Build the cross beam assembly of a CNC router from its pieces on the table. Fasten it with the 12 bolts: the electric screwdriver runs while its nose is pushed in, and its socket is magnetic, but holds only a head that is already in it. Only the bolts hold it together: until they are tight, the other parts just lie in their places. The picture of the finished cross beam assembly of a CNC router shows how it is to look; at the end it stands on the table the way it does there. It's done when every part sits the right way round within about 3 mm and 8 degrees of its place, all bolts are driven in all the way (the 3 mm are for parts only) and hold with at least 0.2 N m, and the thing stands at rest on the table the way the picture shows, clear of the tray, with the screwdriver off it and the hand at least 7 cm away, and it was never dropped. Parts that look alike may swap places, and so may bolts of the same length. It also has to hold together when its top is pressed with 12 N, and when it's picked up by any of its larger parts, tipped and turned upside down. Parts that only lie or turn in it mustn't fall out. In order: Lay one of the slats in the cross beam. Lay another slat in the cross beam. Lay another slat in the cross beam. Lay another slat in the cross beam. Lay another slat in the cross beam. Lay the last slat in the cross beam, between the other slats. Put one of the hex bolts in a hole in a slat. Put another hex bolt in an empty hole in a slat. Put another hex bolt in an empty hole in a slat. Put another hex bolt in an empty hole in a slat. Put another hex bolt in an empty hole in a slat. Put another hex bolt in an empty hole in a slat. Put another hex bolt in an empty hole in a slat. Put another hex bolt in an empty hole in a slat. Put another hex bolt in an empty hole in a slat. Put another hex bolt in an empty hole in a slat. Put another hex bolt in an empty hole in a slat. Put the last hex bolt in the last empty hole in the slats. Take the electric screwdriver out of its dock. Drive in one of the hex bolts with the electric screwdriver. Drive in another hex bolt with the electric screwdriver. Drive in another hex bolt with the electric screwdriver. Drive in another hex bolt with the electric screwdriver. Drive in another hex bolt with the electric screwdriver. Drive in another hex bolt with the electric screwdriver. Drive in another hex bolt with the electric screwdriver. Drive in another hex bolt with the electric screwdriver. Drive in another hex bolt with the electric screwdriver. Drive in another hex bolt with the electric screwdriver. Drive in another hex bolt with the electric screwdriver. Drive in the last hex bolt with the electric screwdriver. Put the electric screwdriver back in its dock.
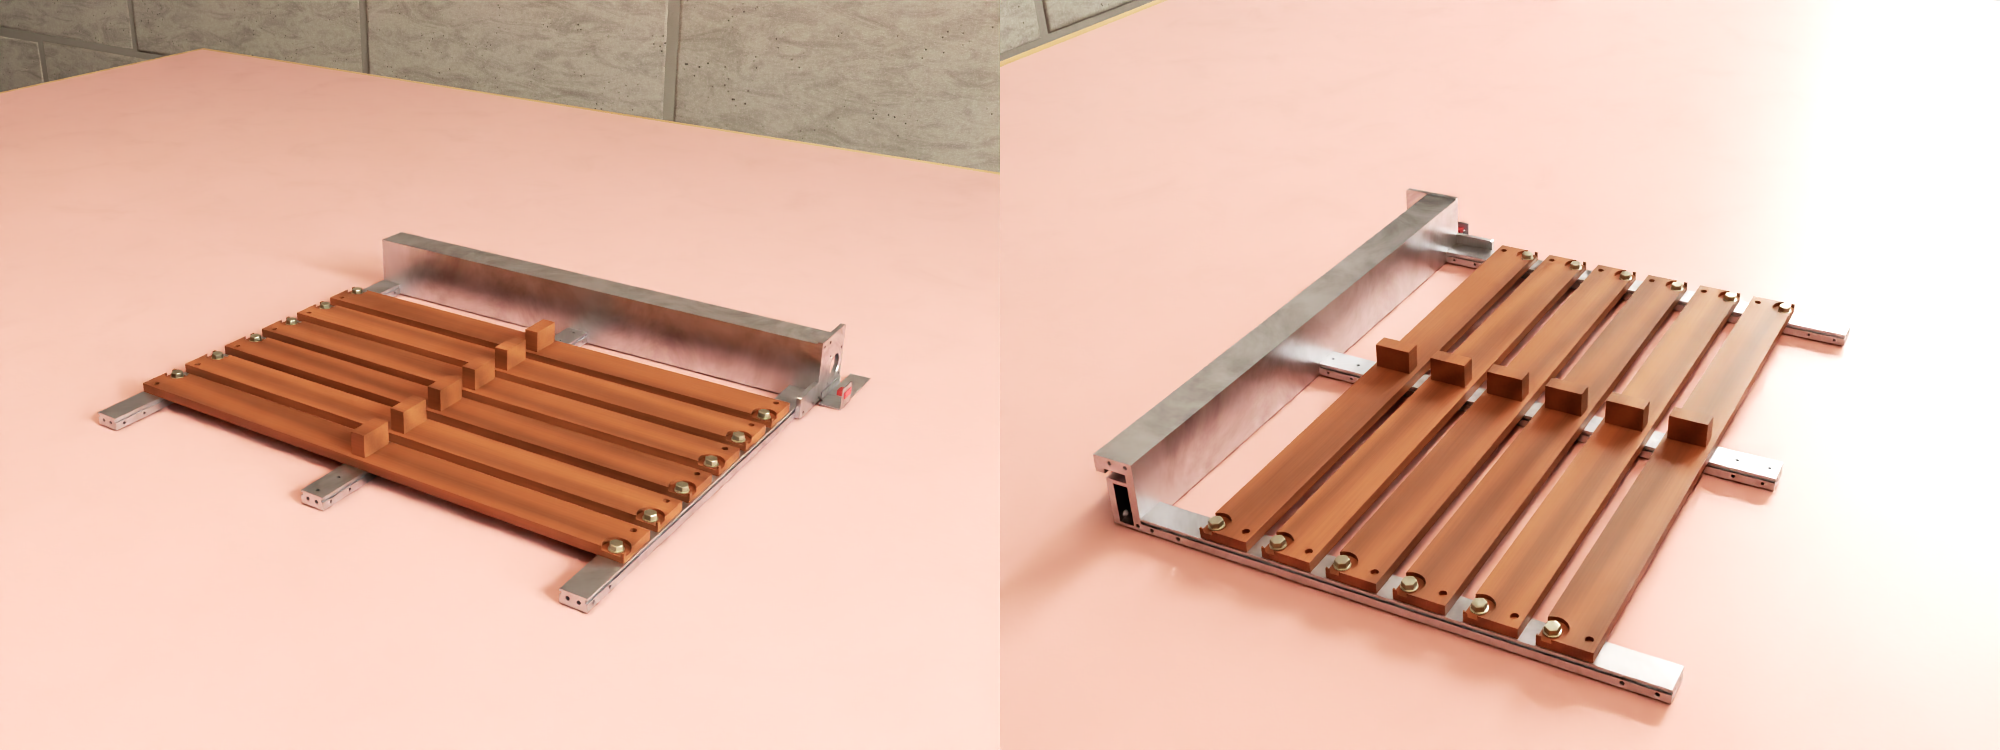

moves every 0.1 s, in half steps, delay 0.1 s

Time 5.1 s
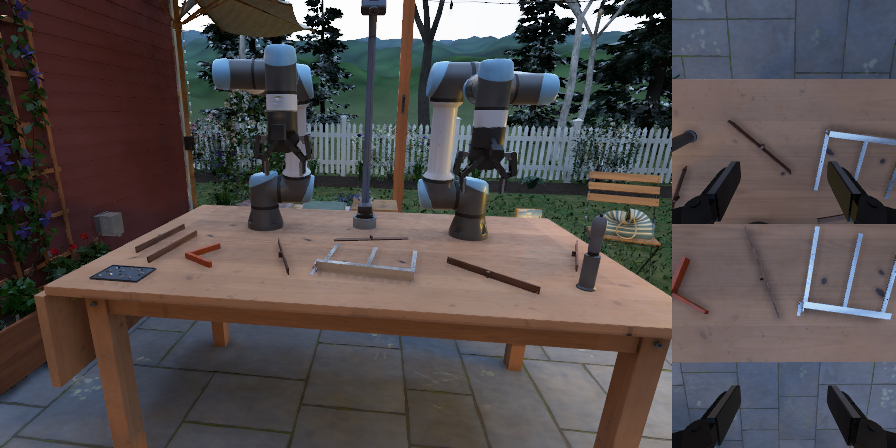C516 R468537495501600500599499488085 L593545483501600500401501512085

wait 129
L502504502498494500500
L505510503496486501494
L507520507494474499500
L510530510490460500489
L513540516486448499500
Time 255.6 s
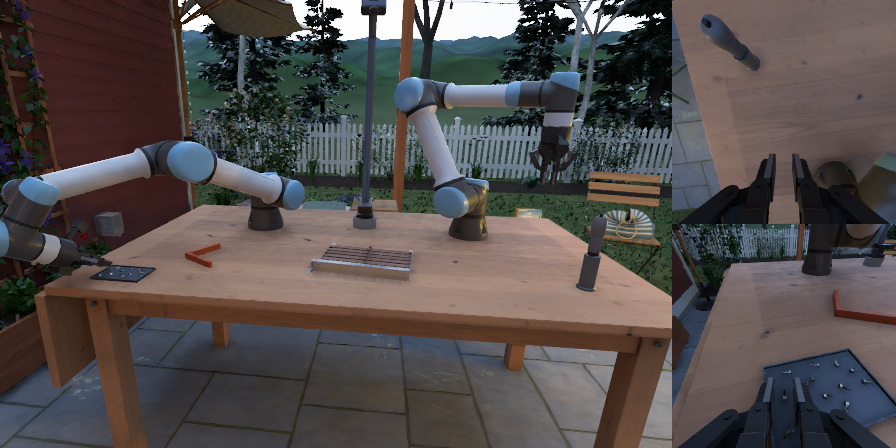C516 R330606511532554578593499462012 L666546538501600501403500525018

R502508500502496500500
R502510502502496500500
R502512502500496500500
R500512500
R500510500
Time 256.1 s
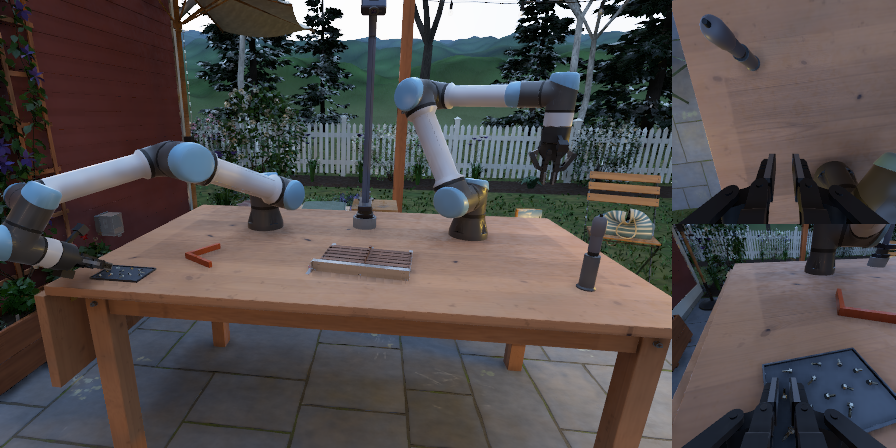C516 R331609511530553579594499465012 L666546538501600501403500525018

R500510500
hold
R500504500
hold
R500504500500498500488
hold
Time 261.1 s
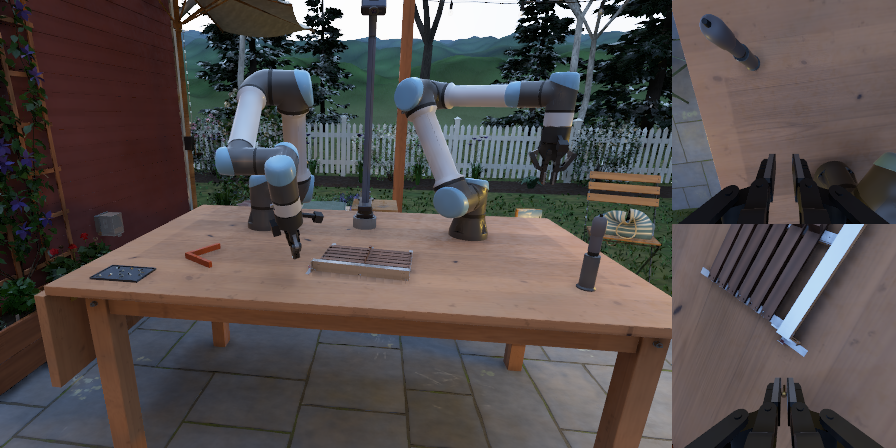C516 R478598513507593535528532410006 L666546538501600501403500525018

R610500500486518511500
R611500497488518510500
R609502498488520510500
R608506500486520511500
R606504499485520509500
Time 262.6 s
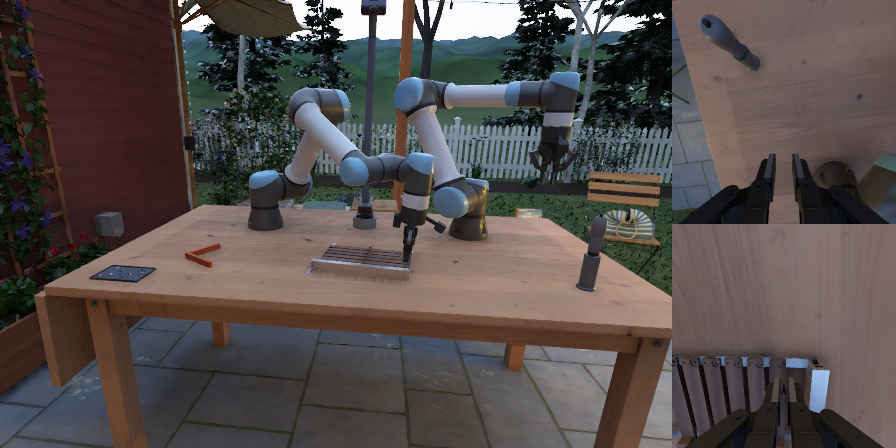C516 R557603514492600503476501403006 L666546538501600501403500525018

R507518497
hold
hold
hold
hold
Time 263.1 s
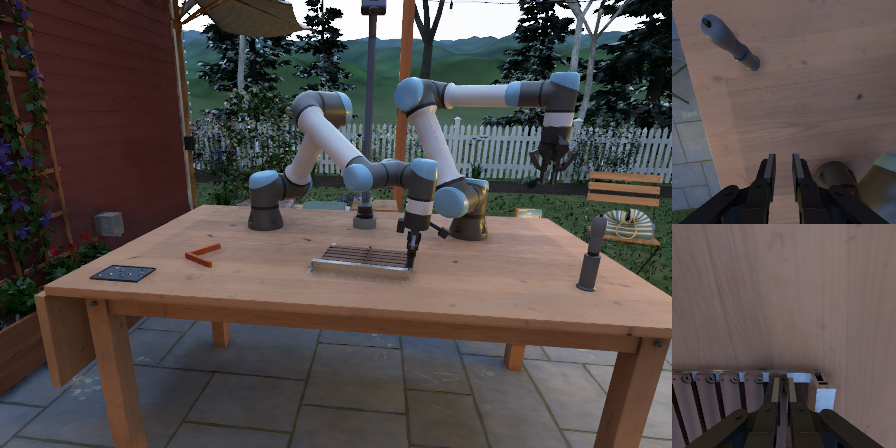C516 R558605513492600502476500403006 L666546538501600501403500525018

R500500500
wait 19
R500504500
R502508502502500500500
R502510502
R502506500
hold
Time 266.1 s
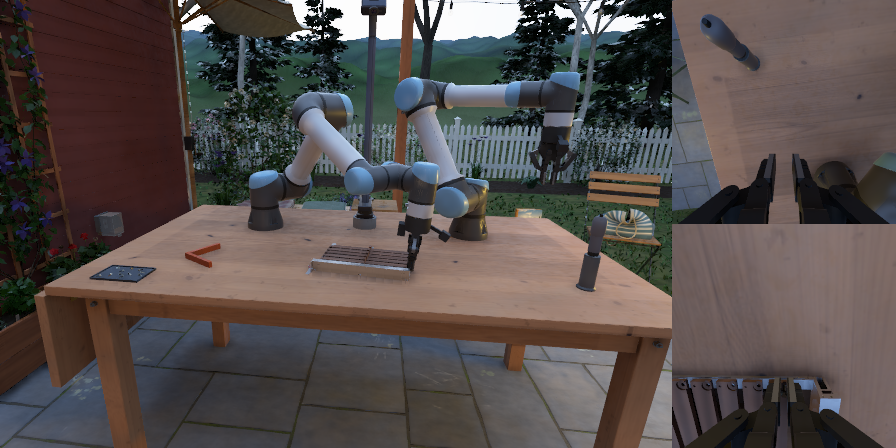C516 R558608514492600503476501403006 L666546538501600501403500525018

hold
hold
hold
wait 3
R500500500500500502515
R500500500500500502505
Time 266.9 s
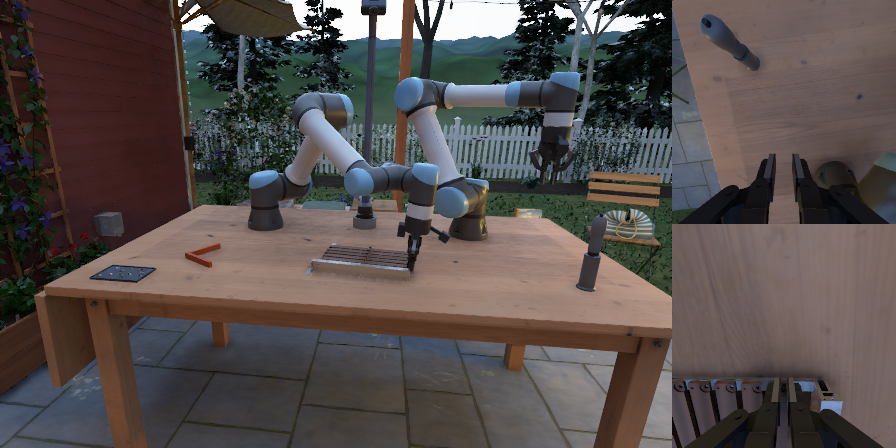C516 R558608514492600503476501403008 L666546538501600501403500525018

R500500500500500500500
R500500500
hold
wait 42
R498494498
R494486499
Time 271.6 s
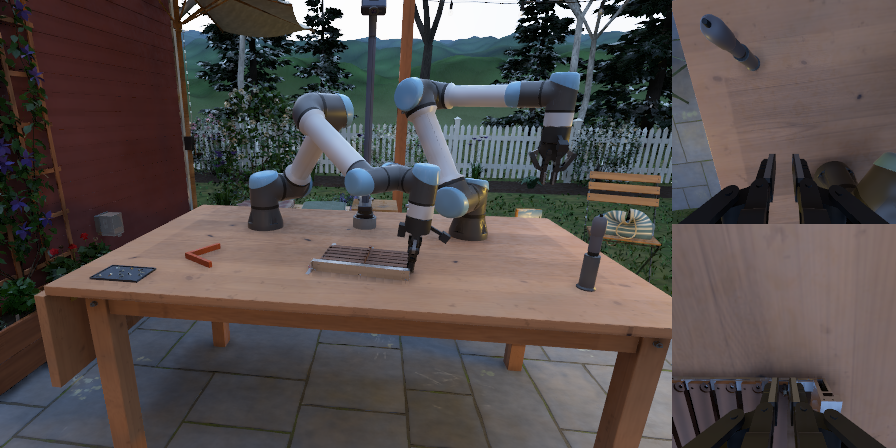C516 R558608513492600503476501403011 L666546538501600501403500525018

R480474500498504500500
R461468499496506501500
R436466498492510501500
R416472497490514502504
R404482498488518502500
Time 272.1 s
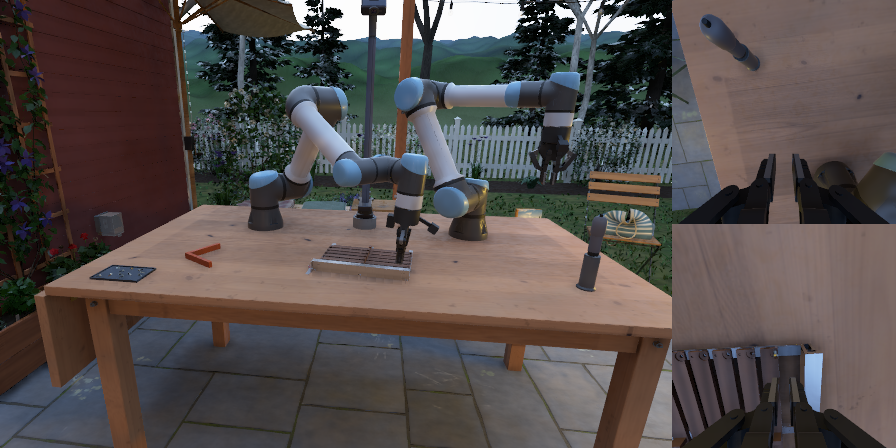C516 R545601513491600499469496405016 L666546538500600501403500525018

R395494495484520503497
R394500498482522501500
R392500498482524501500
R392498500484522501500
R390498498484522501500
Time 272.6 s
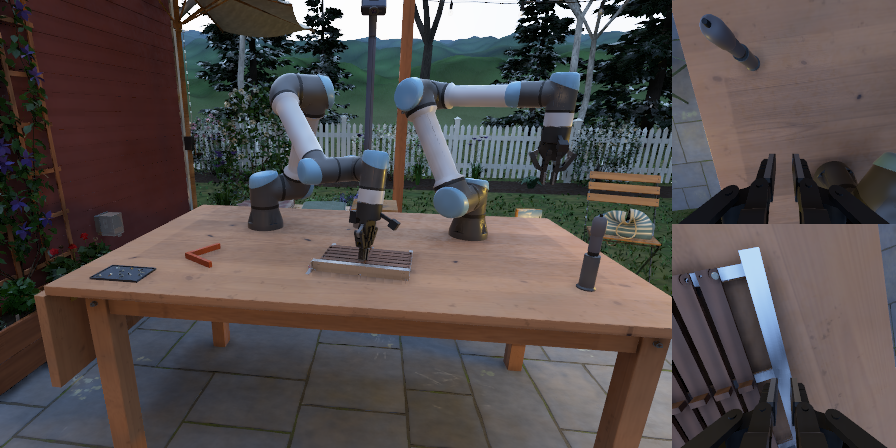C516 R519600512489599487452483414013 L666546538500600501403500525018

R392498498482522499500
R392500498482522499504
R392502498482522499500
R394500498482522499496
R394500498483522497500
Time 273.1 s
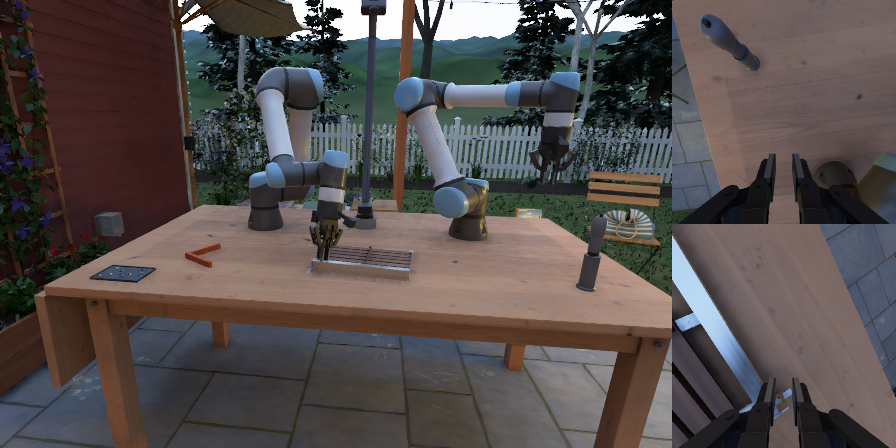C516 R487599512487595471434470431013 L666546538500600501403500525018

R389500496483522497500
R387502497481522497500
R389500496481522495500
R391502496483520495500
R391502496483520495505
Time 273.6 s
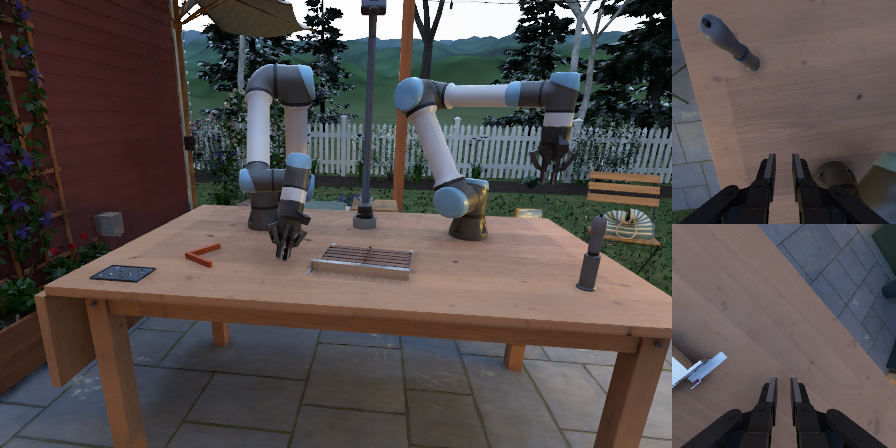C516 R457599511485590459420464451014 L666546538500600501403500525018

R390502498481520495500
R392500498480520493500
R393500496480520493500
R393500496480520492500
R393502496482520491500
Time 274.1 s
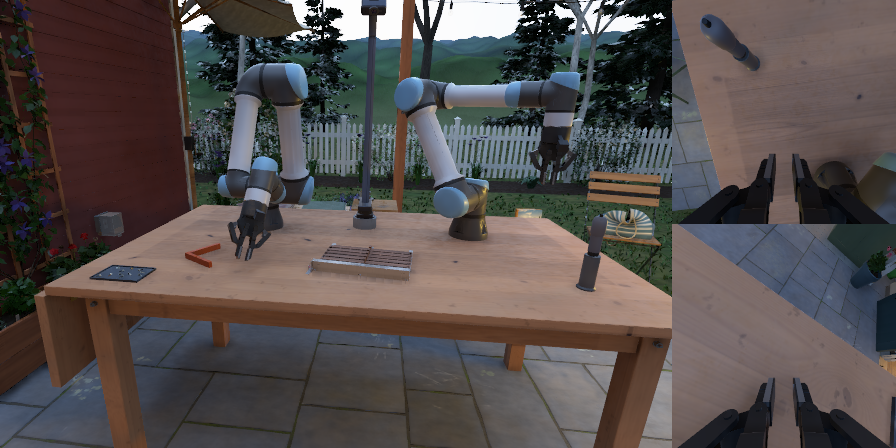C516 R428599510483583446411464473019 L666546538500600501403500525018

R393502496482520491500
R396502497480518492503
R394500498480518490500
R391500496480516490500
R389502496479516488497
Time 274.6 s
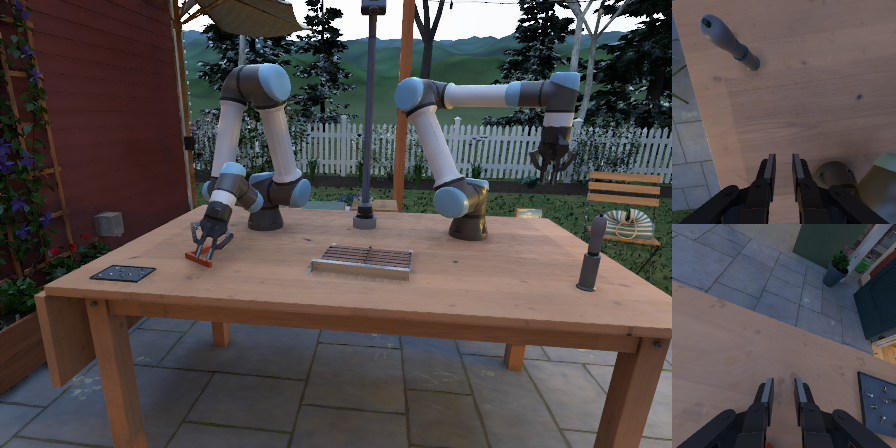C516 R399599510480574436405470495022 L666546538500600501403500525018

R391500496479516488500
R393498496479516488500
R395498495479516488500
R394500499479516488500
R392500500479514486500
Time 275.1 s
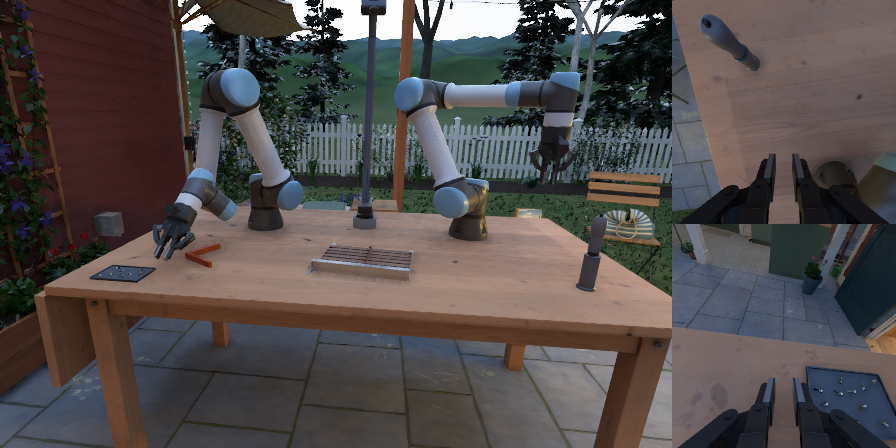C516 R369599509478564426402483514019 L666546538500600501403500525018

R392502498481512485500
R394508498481512487500
R402518498484510489500
R418528499486508490500
R438534497491506494500
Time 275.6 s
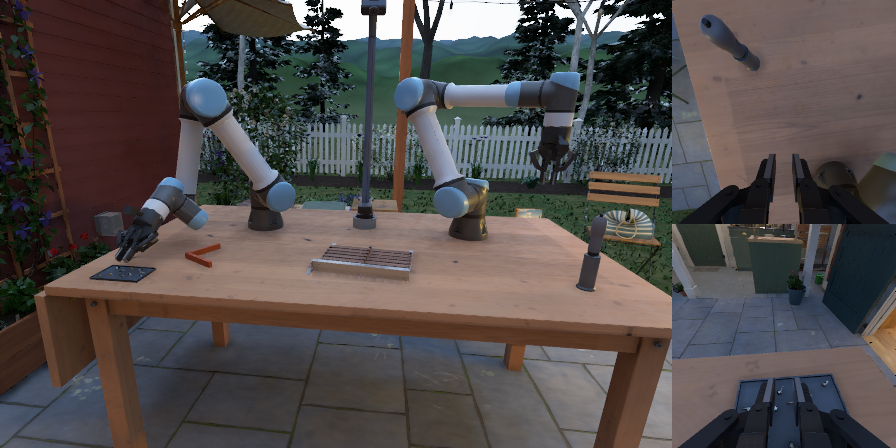C516 R343602508478554419403498525019 L666546538500600501403500525018

R461532497495504497500
R481522497
R492512501
hold
hold
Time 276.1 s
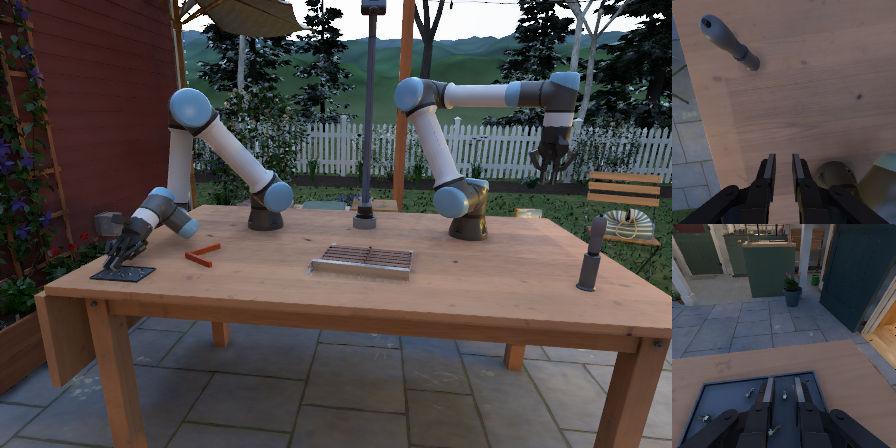C516 R337607508478553418404500526019 L666546538501600501403500525018

hold
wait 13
R500502500500500500493
hold
R500504498502502500500
R500506498504502499500
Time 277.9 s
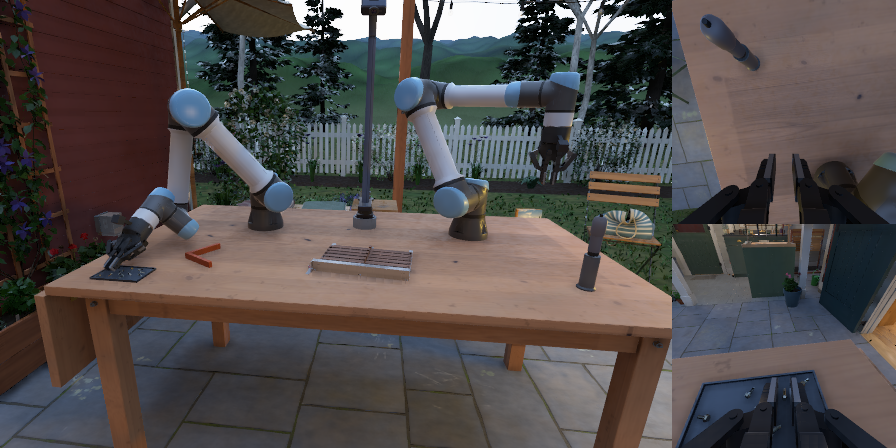C516 R337608508477554419404500527012 L666546538501600501403500525018

R502508498506502499500
R502510500
R500510500
R500510500
R500506500
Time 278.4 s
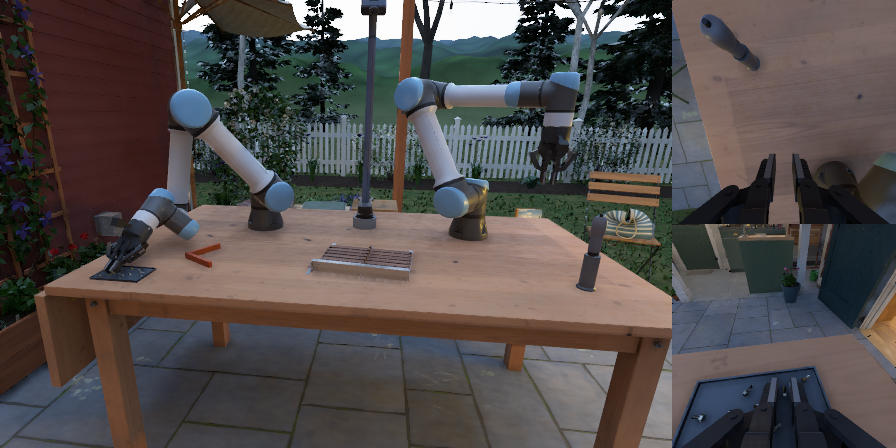C516 R337610508477556420404500528012 L666546538501600501403500525018

R500504500
R500502500
hold
R500502500502500498494
R500502500502500498494
R500502500500500500500
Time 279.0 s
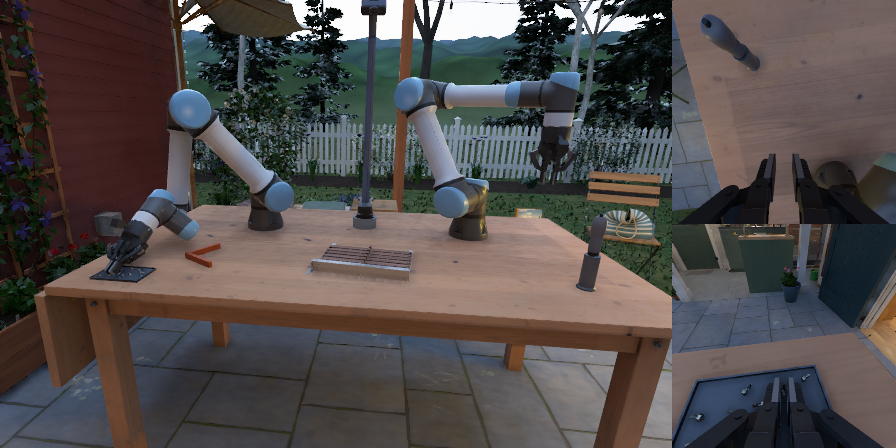C516 R337610508477556421404501528006 L666546538501600501403500525018

hold
hold
hold
hold
hold
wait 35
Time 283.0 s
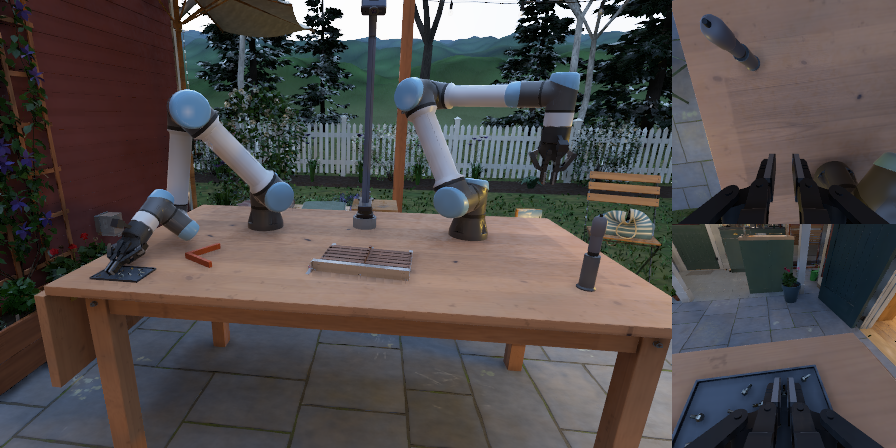C516 R337610508477556420404500528006 L666546538501600501403500525018

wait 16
R502502500
R504494499
R510486500502500500500
R521470502502500502500
R537458503503498504500
R557452501507496505500
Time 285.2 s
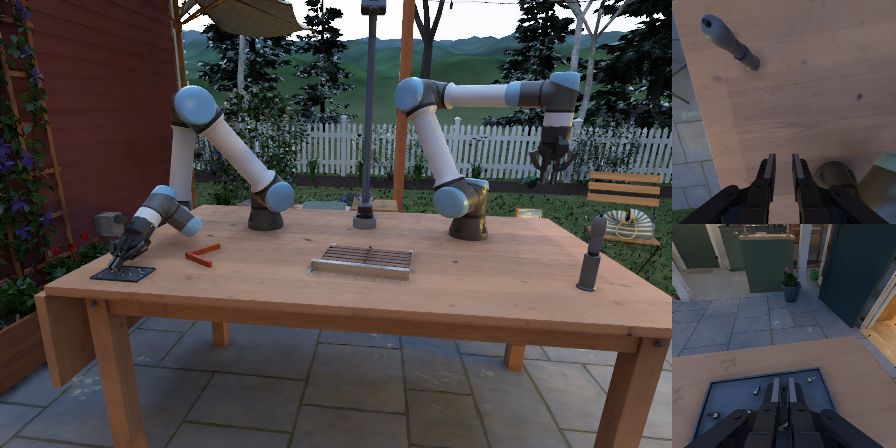C516 R342604508477557421404499527006 L666546538501600501403500525018

R575456500509494506500
R590468503512492510500
R595482509516490511500
R603494507518486511500
R607502506519484513500
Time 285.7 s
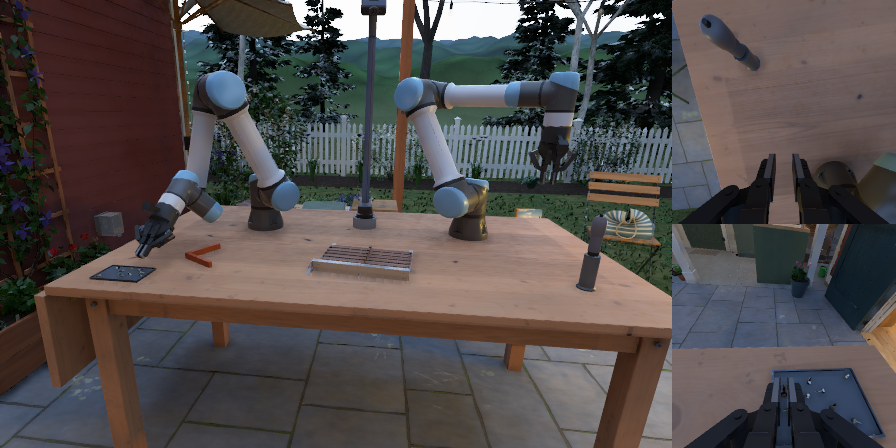C516 R366597510478564426402487518006 L666546538501600501403500525018

R609502506519486515500
R607500504521486512500
R606498502521484512500
R606498502521482512500
R607500506520484510500
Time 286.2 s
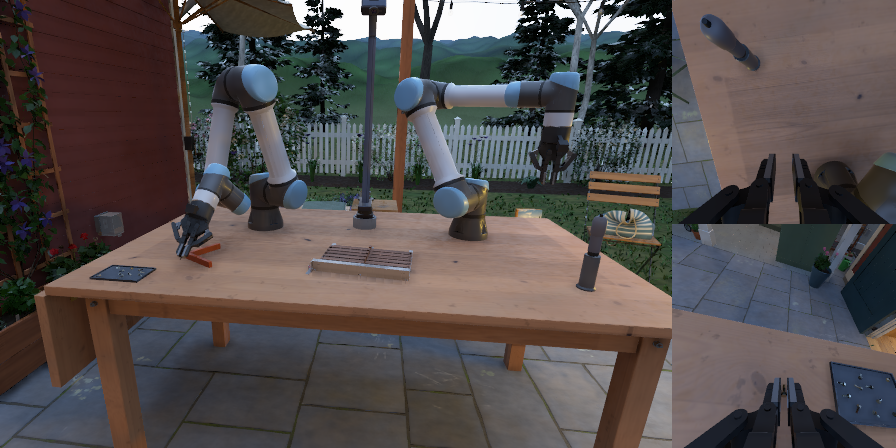C516 R395598511479573435404473500006 L666546538501600501403501525018

R609502508520484510500
R605502507518482511500
R607500504518482511500
R607498506518482509500
R609498508520480508500
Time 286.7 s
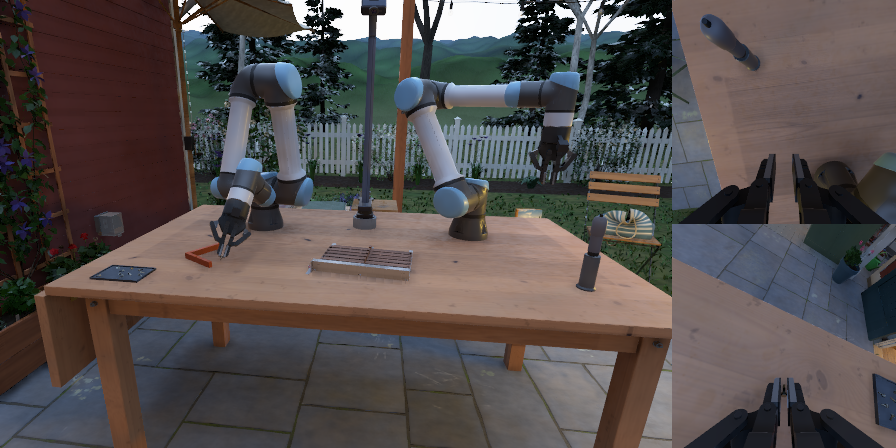C516 R424598513481581445409465480006 L666546538501600501403501525018

R607498508520480508500
R607498508520482507500
R603498505518482507500
R603500505518480507500
R605502505517478505500
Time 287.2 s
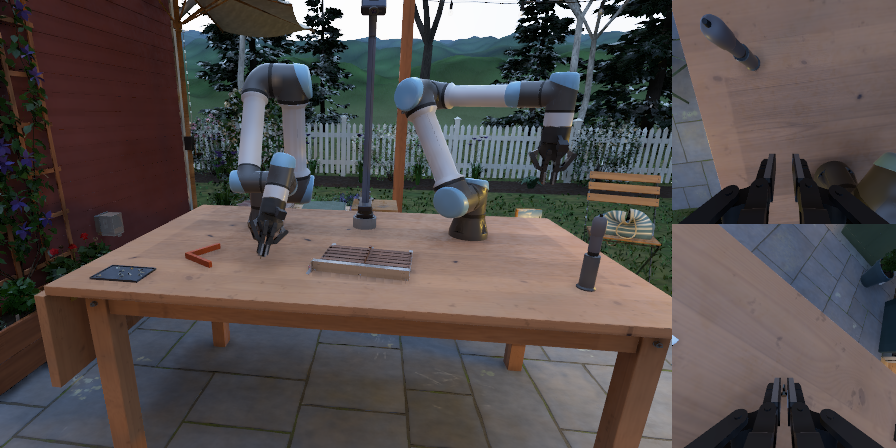C516 R450598515482588456416463460006 L666546538501600501403500525018

R609502506517478505500
R607502506519480505500
R601500506519480503500
R601498506517478503500
R603498507517478503500
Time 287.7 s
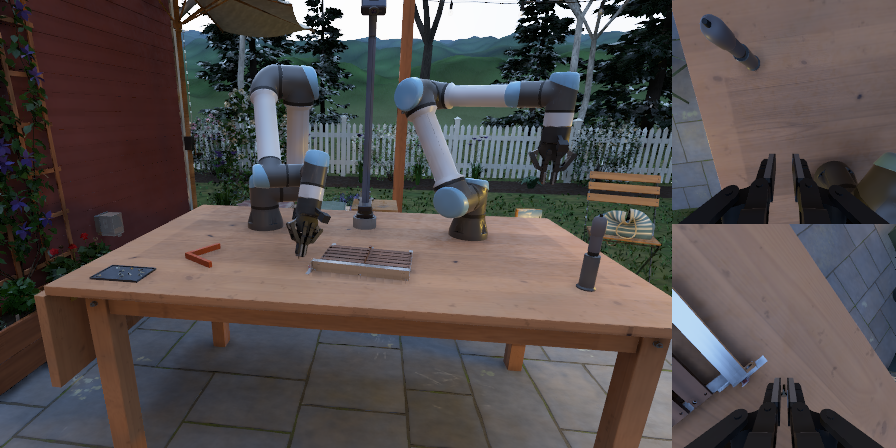C516 R481598517485594469430467437006 L666546538501600501403500525018

R605498507517478503500
R605500507518478501500
R605500507518478501500
R607500506516478501500
R609500504516478499500
